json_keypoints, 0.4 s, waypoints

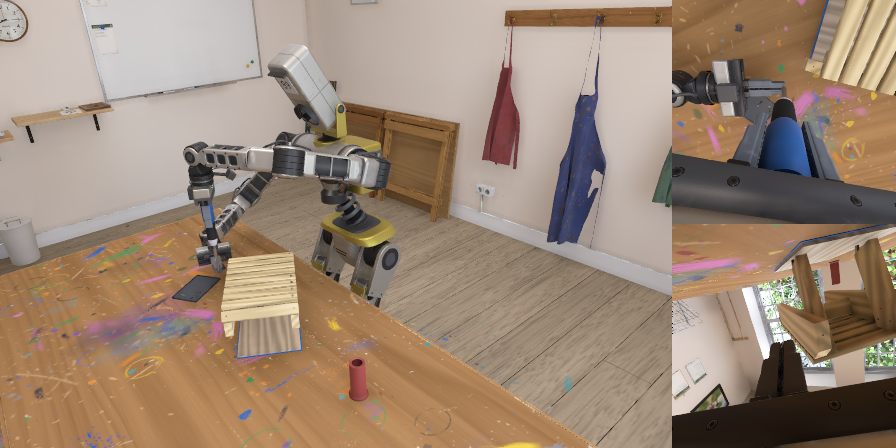R 467 -68 108, 33 94 -6, -95 33 0, 3. L 470 -59 281, 0 0 -100, 53 85 0, 36. Base. Camera 992 1244 868, -55 -72 -42, -77 63 -6
{"right": {"points": [428.1, -181.5, 115.7, 477.9, -72.1, 108.0, 456.6, -64.7, 107.9]}, "left": {"points": [469.5, -58.5, 400.8, 484.8, -34.9, 280.8, 455.2, -82.7, 280.8]}, "base": [0.0, 0.0, 0.000]}

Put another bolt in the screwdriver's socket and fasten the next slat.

{"right": {"points": [427.6, -180.8, 116.0, 482.4, -73.0, 108.6, 451.0, -62.1, 108.7]}, "left": {"points": [469.4, -58.5, 401.0, 481.8, -39.1, 281.0, 457.5, -78.4, 281.1]}, "base": [-0.1, 0.0, 0.000]}
